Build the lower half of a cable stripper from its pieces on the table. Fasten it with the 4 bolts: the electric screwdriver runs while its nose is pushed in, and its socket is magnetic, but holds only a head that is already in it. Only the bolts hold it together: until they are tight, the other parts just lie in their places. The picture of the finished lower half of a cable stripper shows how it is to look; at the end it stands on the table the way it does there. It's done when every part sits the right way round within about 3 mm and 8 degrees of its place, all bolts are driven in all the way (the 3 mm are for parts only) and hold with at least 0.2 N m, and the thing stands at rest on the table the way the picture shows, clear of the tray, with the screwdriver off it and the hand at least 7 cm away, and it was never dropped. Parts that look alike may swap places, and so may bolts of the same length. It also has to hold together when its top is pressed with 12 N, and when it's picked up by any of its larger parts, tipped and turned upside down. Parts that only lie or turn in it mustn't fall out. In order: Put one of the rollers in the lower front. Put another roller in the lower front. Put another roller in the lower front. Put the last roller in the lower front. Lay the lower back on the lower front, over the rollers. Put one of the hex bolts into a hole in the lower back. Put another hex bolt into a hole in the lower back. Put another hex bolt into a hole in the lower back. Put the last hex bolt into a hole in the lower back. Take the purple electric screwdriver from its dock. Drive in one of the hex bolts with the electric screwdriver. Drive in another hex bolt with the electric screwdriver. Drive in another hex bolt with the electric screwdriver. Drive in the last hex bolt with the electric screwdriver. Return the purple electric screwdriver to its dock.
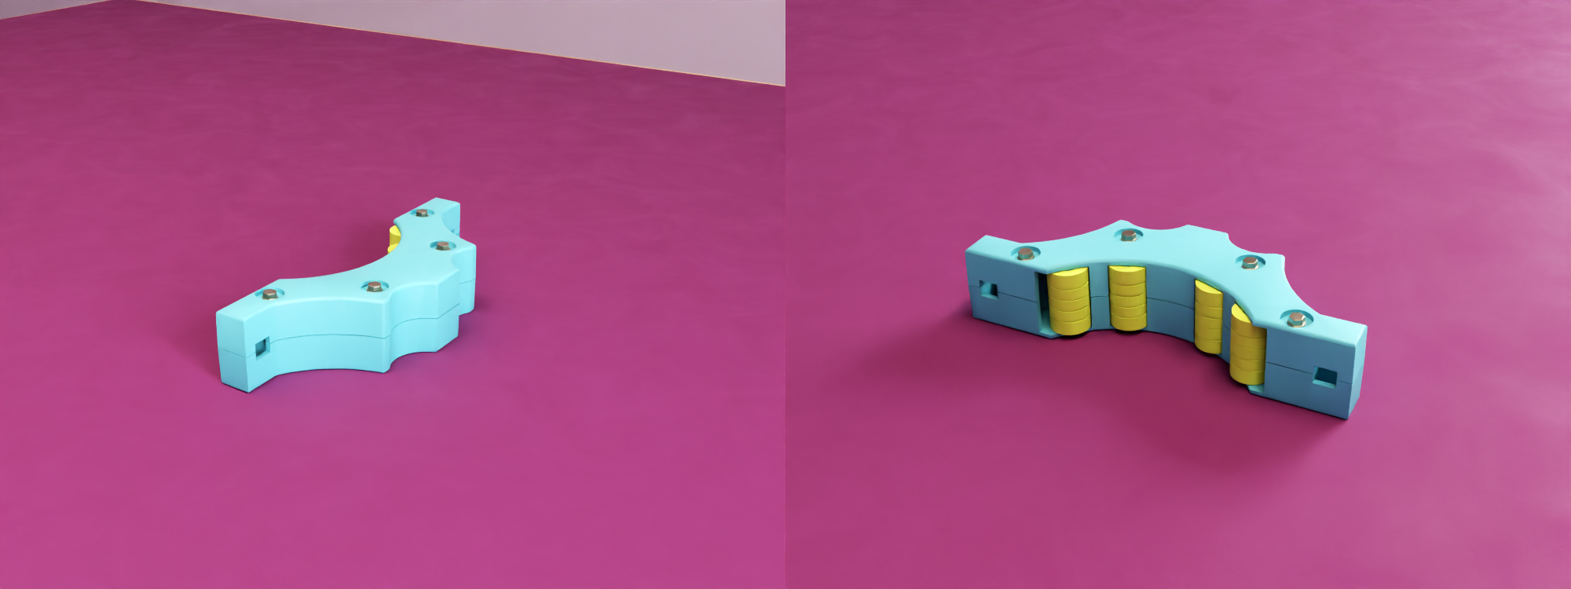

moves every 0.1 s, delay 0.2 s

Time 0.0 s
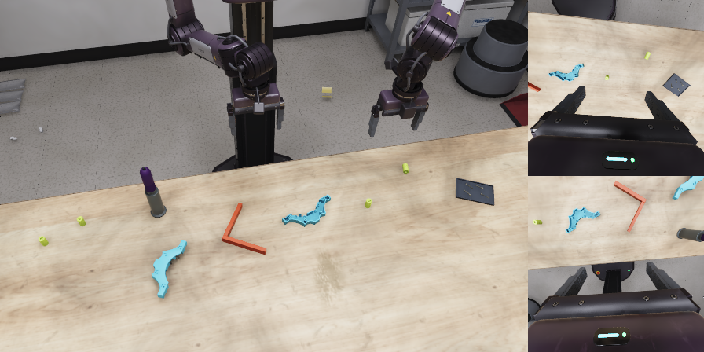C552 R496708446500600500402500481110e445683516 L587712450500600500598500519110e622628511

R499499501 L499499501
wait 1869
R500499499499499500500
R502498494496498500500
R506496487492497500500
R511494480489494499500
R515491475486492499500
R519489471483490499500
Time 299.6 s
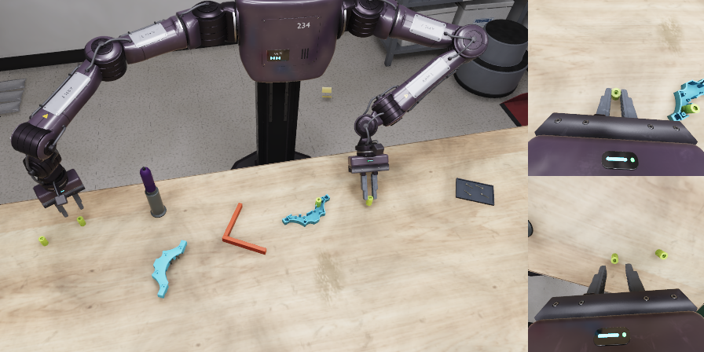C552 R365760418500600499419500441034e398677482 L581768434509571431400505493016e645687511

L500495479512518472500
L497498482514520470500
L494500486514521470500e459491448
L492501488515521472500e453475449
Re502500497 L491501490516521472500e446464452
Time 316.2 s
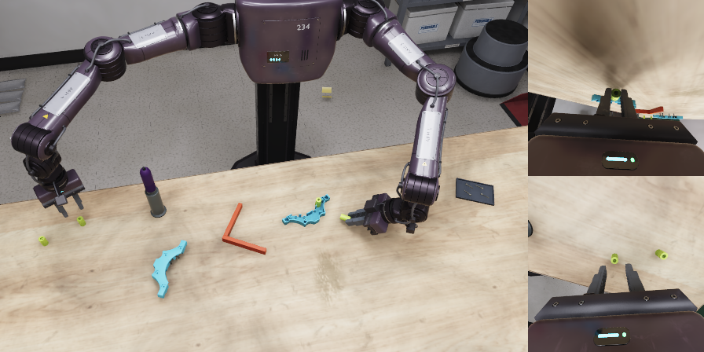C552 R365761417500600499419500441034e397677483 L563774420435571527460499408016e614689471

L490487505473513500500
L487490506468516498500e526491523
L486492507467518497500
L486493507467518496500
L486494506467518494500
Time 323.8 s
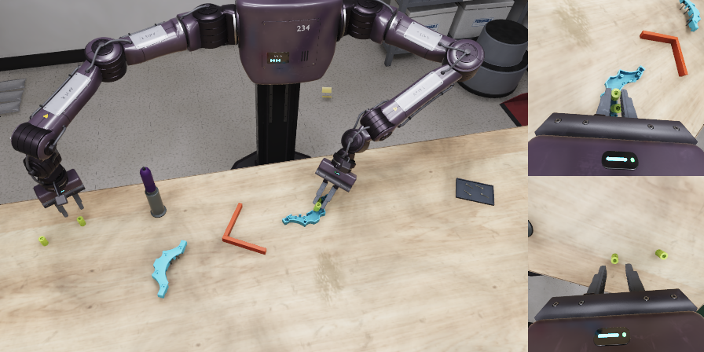C552 R365761418500600499419500441034e398678482 L541769428455575451414478545016e636685491

L501503502
hold
L499500502500500501500
L499500502
L499500503
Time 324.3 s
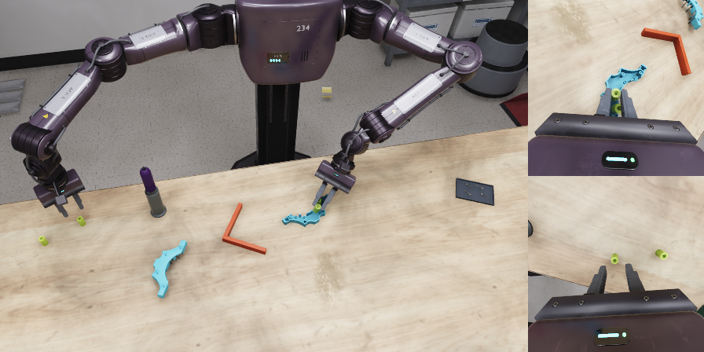C552 R365761418500600499419500441034e398678482 L541771428455575451414479545016e636686491

L498500503499500499500
L498500503498500497500
L499500503496500494500
L499500503493500491500
L499501502493500491500
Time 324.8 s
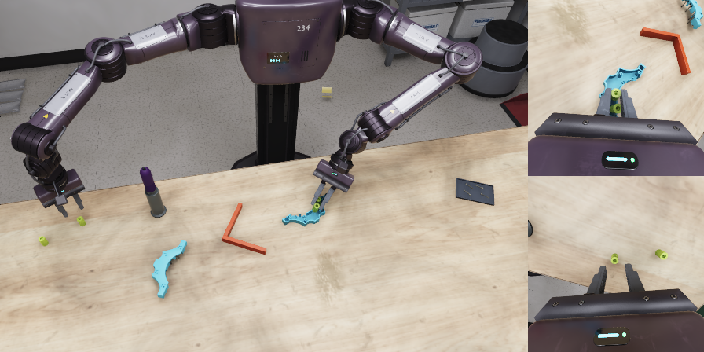C552 R365761418500600499419500441034e398678482 L540771429457575449413480546016e635687490

L500501501494500492500
L501501500496500495500
hold
hold
hold
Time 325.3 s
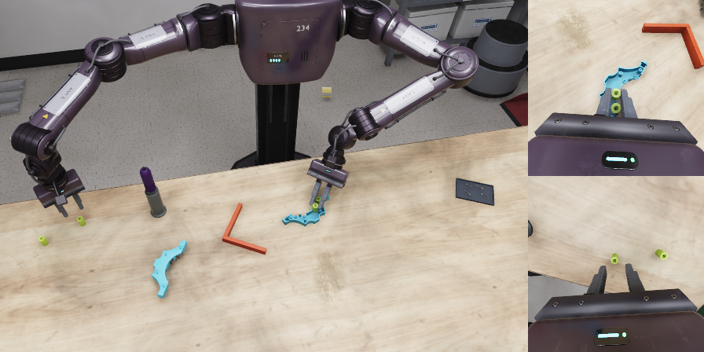C552 R365761418500600499419500441034e398678482 L539772429467574442412498547016e632688486

hold
hold
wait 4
L501500501499500500515
L501500501499500500508
L501500501500500500500
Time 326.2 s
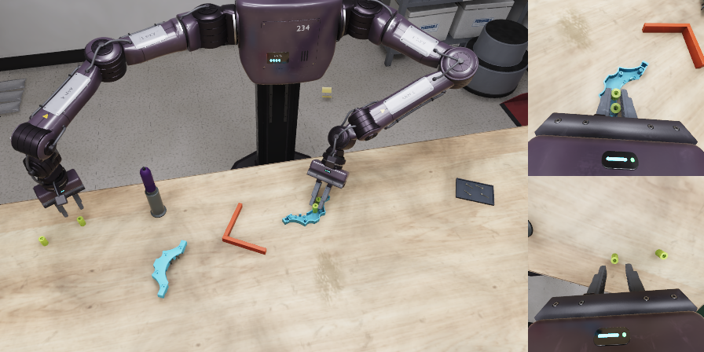C552 R365761418500600499419500441034e398678482 L539772429467574441412498547016e632688486

hold
hold
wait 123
R501500501500499500500 L501498501
R502502501500497500500 L501494501
R502506502500494500500 L504490501
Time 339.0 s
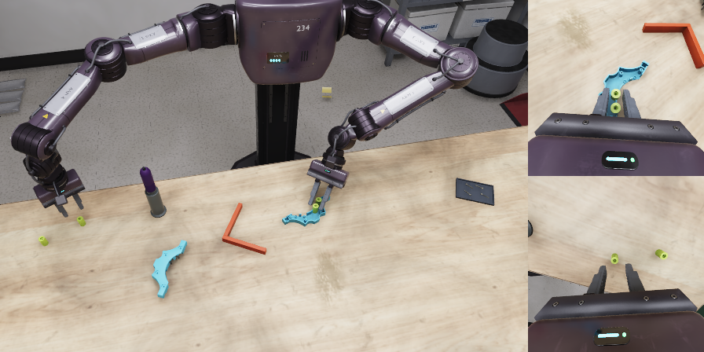C552 R365761418500600499419500441034e398678482 L539772429468574441412499547024e632688486

R502509503500492500500 L510486502502498501500
R502511502500491500500e502500496 L519485504505496502492
R502509502500491500500 L530485505507493503500e516485521
R501505502500493500500e503502496 L540486507509491504500
L546488508510489505500e519486534
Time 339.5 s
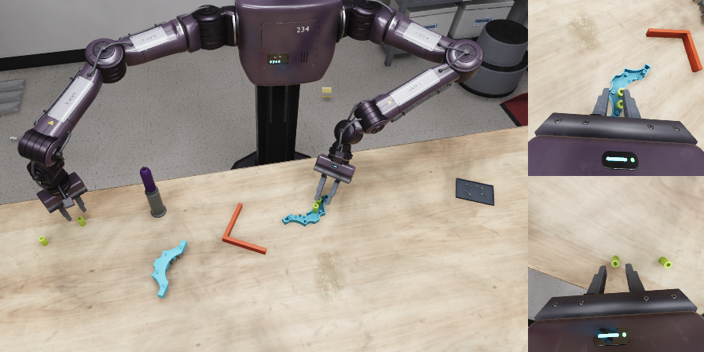C552 R365766418500600500428500431034e398679482 L545766430468576443410494543024e636685490

L550492509512487504500
L551489507512487504500
R501500501 L552492508512487504500
L552494508512486503500e508494530
Re501502498 L551496509512486503500
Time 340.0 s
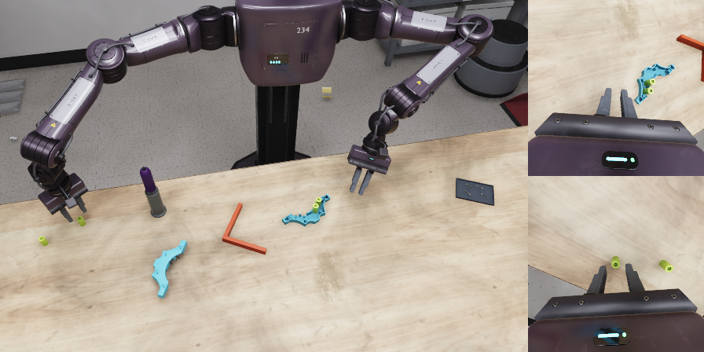C552 R365767418501600500431501428034e398679481 L571760434473584453404480519016e646679510

L551498509511486503500e504498522
Re501504499 L551498509511486502500
L551497509511485501500e501496514
Re501503499 L551501510511485501500
L551500507510485501500e500495505
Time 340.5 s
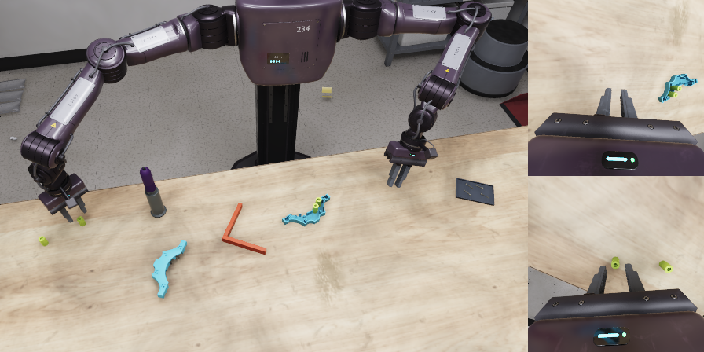C552 R365767418501600500431500428034e398678481 L599758439479591466404473488016e649679526

Re501504499 L551503508510485501500
L552502506509485500500e500494497
Re501504499 L553507509510484499500
L552506508510484499500e499494490
Re501504499 L550510509510485499500
